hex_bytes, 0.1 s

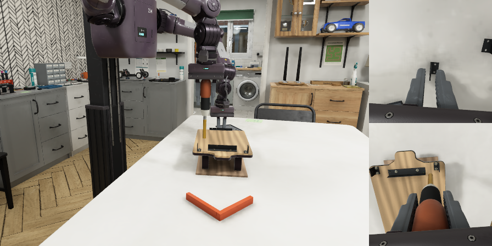R 69 145 854, 0 100 0, -100 0 9, 34. L 183 358 1258, 0 100 0, -100 0 2, 14. Base. Camera 395, 0 25 97, 100 -1 0

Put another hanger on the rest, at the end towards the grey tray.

800800800800800800FEE8047F781F800800800E02800800800
